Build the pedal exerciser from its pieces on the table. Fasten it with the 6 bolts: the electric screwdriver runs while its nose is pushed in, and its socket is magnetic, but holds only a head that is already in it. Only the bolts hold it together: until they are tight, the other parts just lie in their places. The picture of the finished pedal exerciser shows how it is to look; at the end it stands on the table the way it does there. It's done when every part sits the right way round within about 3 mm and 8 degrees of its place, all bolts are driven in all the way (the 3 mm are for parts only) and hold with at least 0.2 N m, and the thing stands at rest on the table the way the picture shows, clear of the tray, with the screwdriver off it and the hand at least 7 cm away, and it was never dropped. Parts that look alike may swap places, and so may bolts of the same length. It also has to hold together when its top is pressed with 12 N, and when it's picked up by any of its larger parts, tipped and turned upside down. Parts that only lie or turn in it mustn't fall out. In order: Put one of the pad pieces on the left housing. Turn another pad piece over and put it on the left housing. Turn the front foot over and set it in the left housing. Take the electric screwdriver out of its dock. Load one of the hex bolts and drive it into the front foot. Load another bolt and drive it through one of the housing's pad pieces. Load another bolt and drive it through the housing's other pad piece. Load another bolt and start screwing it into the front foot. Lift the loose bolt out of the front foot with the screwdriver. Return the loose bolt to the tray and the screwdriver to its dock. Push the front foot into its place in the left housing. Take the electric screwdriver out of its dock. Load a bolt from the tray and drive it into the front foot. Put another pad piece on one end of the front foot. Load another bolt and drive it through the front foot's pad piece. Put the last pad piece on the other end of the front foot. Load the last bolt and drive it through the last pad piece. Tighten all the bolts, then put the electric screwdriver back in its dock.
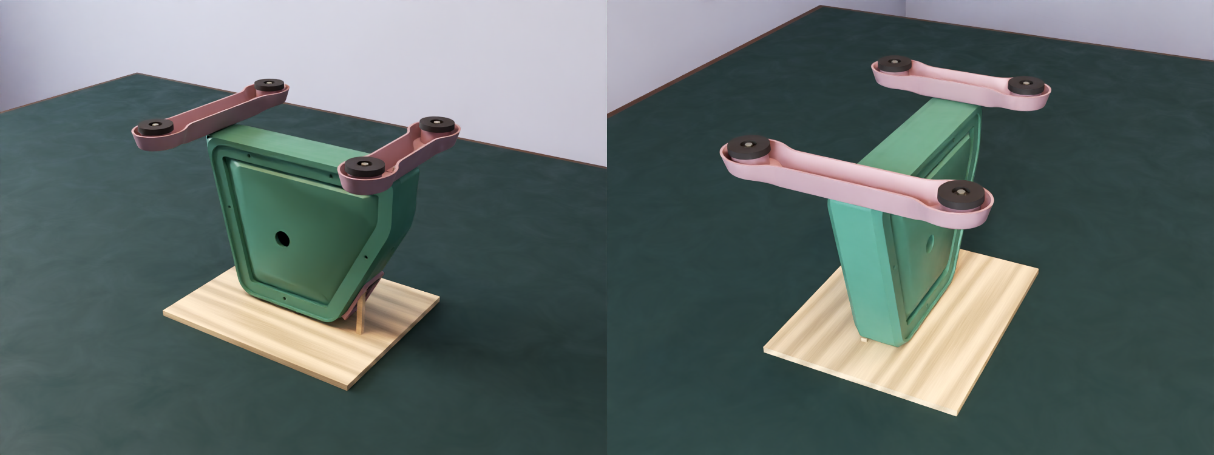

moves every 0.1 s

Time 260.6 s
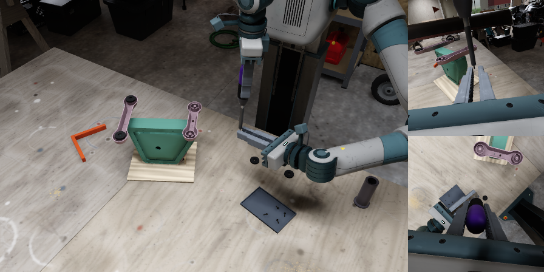C544 R530654455499600500502500600033e470568514 L530691456431522569570500571012e656668440

hold
hold
hold
hold
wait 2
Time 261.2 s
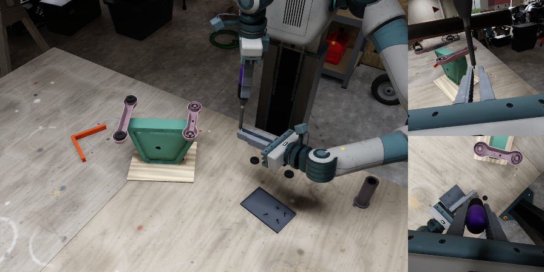C544 R530654455499600500502500600033e470568514 L530691456431522569570500571012e656668440

hold
hold
hold
hold
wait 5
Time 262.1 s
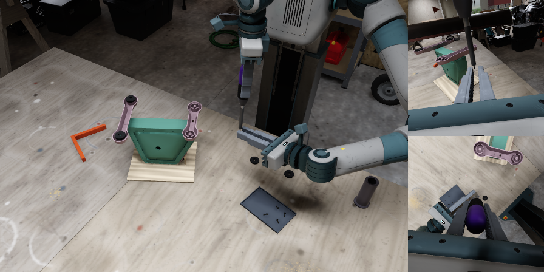C544 R530654455499600500502500600033e470568514 L530691456431522569570500571012e656668440

hold
hold
hold
hold
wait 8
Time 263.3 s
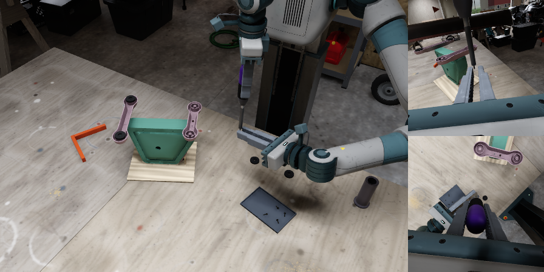C544 R530654455499600500502500600033e470568514 L530691456431522569570500571012e656668440

hold
hold
hold
hold
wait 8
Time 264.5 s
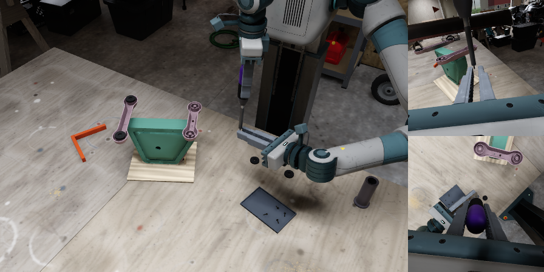C544 R530654455499600500502500600033e470568514 L530691456431522569570500571012e656668440

hold
R500497502 L501499500
R500496502 L502499499
R497493503 L504500497
R492490506 L506500496
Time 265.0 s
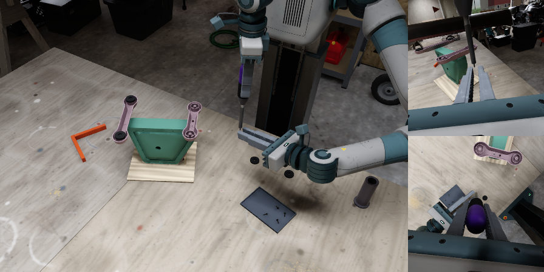C544 R529653456499600500502500600033e470568514 L530691455431522569570500571012e656668440

R483488510 L509502493498500499500
R473486515 L511505490495501498497
R461487520 L513510485489501496506
R451489525e464498533 L514515481484501494500
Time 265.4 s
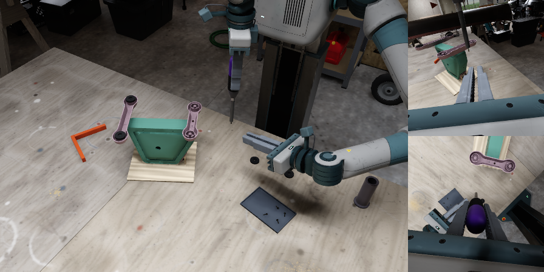C544 R521649460500600499502501600033e464566519 L534694451432528567571502571008e658666439

R444492528 L515521476478502490500e503474488
R441494529 L516525472472503488500
R440495528 L517529468468504485500
R439497528e462508542 L518530466465505484500
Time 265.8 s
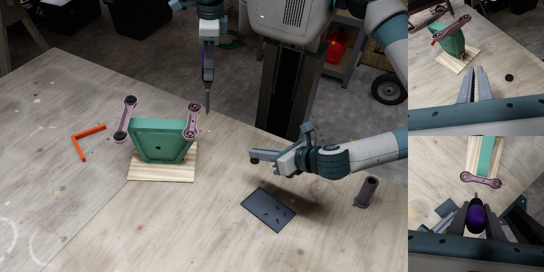C544 R503648468500600499502501600033e451567532 L539702442439554557574513566008e659658436

R439498528 L519530463465506482500
R438499529 L520530462464507482500
R438500529e467512544 L520530462465508481500
R436501528 L520530462465509480500
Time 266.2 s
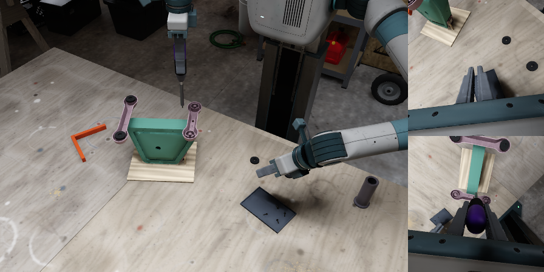C544 R483648476500600500502500600033e439570546 L545712431456583535582521553008e657649432

R436502529 L521528463466509479500
R436502530e473516546 L521526463467510478500
R437502531 L522524463468510478500
R438501531 L522522463469510477500
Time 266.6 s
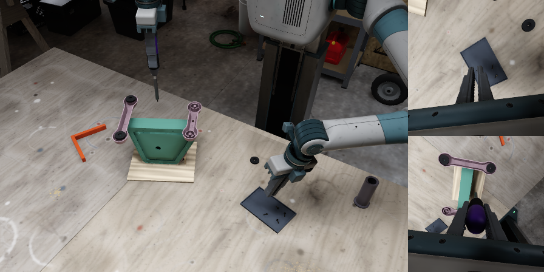C544 R463649485500600500502500600033e430574561 L552721419480598507591516537008e650644428

R440501529e483516541 L520522465471510478500
R444501527 L517522469474509479500
R451502522 L514522475480508483500
R460503518 L511519481485505486500
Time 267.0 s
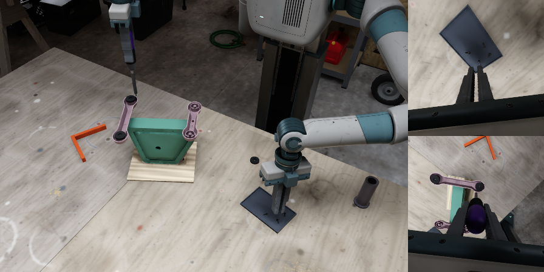C544 R446650493500600500502500600033e425580575 L557728409500598482597504525008e641644426

R471504513 L509515488490503491500
R482504509 L506511494494502495500e488502499
R491503506 L504507498
hold
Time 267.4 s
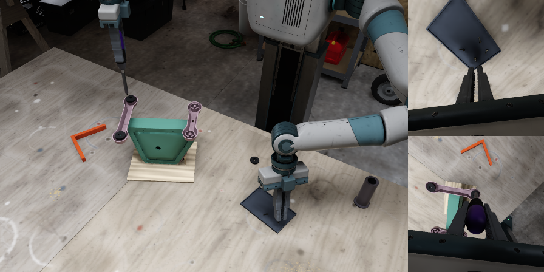C544 R439652495500600500502500600033e423583579 L559732407506597475597500523008e638645426

hold
hold
hold
hold
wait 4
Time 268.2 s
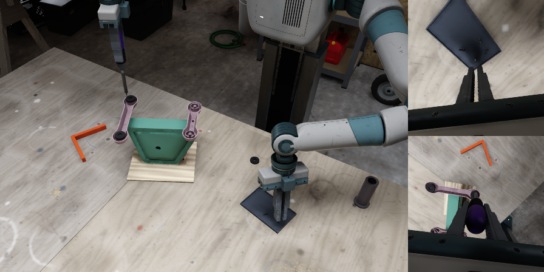C544 R439652495500600500502500600033e423583579 L558732407506597475597500523008e637645426

hold
hold
hold
hold
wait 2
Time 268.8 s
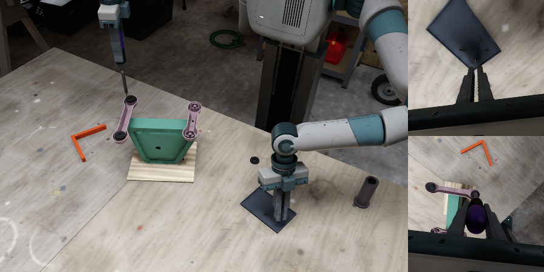C544 R439652495500600500502500600033e423583579 L559732407506597475597500523008e637645426

hold
hold
hold
hold
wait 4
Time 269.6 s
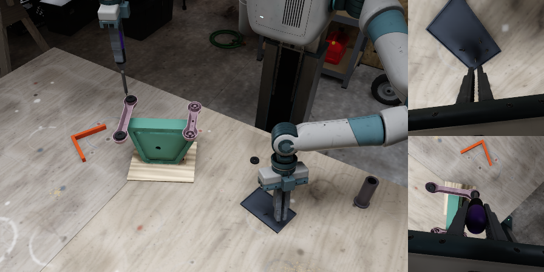C544 R439652495500600500502500600033e423583579 L559732407506597475597500523008e637645426

hold
hold
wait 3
L501501501
L501503501500499500500
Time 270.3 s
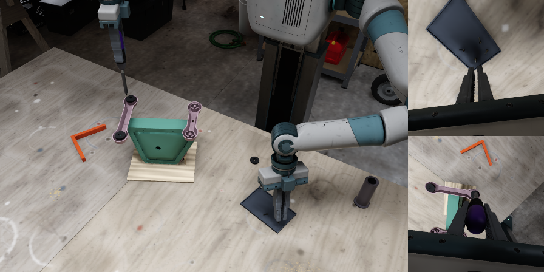C544 R439652495500600500502500600033e423583579 L559732407506597475597500523008e637645426

L501505501
L501506501
L501506501500499500500
L501506501
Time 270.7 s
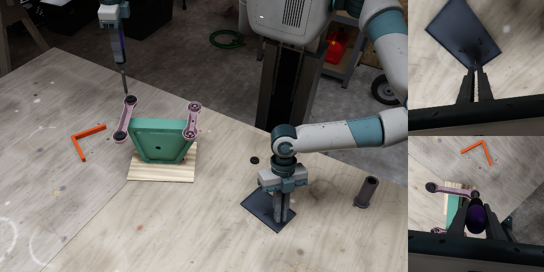C544 R439652495500600500502500600033e423583579 L559734407506597475597500523008e637646426

L501506501500499500500
L501506501500499500500
L501506501
L502506501500498500500
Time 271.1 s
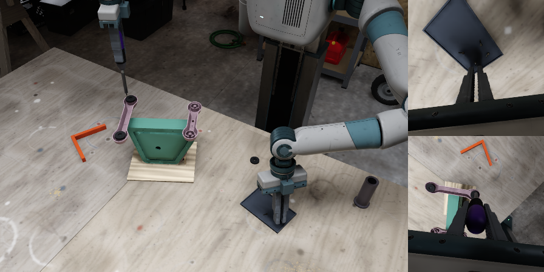C544 R439652495500600500502500600033e423583579 L559736407506597475597500525008e636647427

L502506501
L502507501
L502506500
L501506500
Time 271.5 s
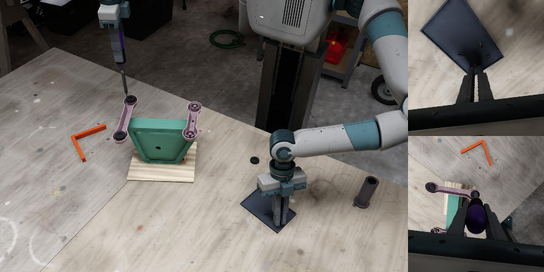C544 R439652495500600500502500600033e423583579 L559738407507597476597500526008e636649427

L501505500
L500506501
L500505501
L501505501
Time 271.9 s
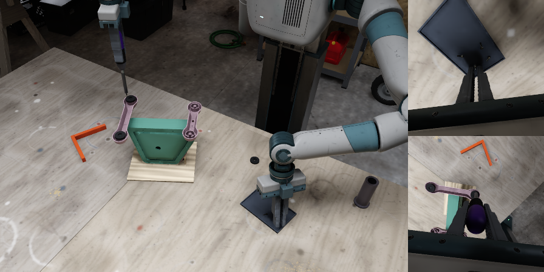C544 R439652495500600500502500600033e423583579 L559740407507597476597500526007e636649427

L501505501
L501499501
hold
hold
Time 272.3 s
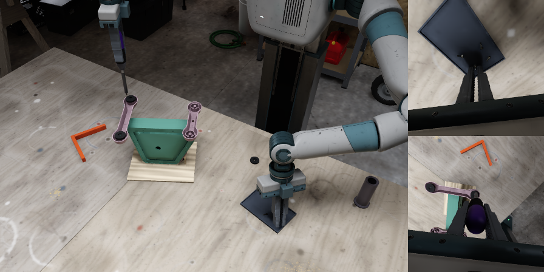C544 R439652495500600500502500600033e423583579 L559740407507597475597500526008e636649427

hold
hold
hold
hold
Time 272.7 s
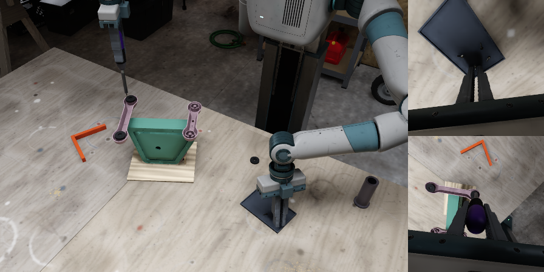C544 R439652495500600500502500600033e423583579 L559740407507597476597500526008e636649427

hold
hold
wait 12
L501498500
L501497499
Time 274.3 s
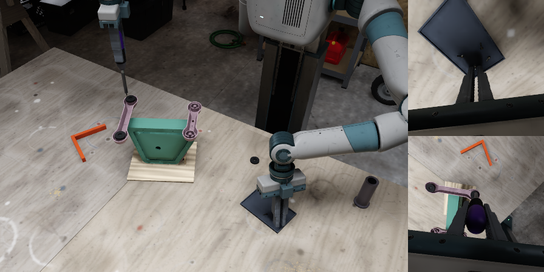C544 R439652495500600500502500600033e423583579 L559740407507597476597500526008e636649427

L502498499
hold
hold
L501500501499500500497
